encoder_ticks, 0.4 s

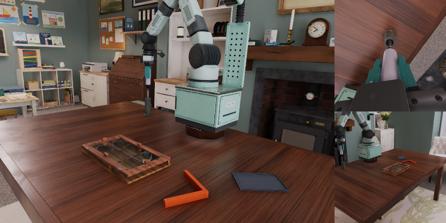R joints 103 24 15 118 -10 39 -29, -1 -444 249, 0 -1 -100, -79 -62 0, 31. Camera 949 649 395, -70 -67 -25, -70 71 3
3216,2321,2218,3388,1937,2490,1713,31

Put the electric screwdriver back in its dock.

3187,2395,2187,3407,1909,2397,1738,0
